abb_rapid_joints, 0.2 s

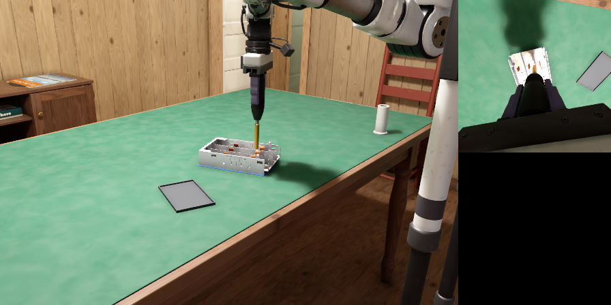R joints -72 108 93 127 78 77 106, 617 57 963, 0 0 -100, -35 94 0, 36. Torso joints 674. Base. Camera -87 933 1224, 64 -69 -35, -73 -68 0
MoveAbsJ [-72.4,107.8,93.5,127.5,77.8,76.7,106.4], vmax, fine, tool0;
g_MoveTo 36.5;
Set_torso [674.4];
Set_base [0.0,0.0,0.0];

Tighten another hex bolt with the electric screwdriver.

MoveAbsJ [-70.8,106.8,95.5,127.2,79.7,75.7,105.1], vmax, fine, tool0;
g_MoveTo 0.2;
Set_base [0.0,0.1,0.0];
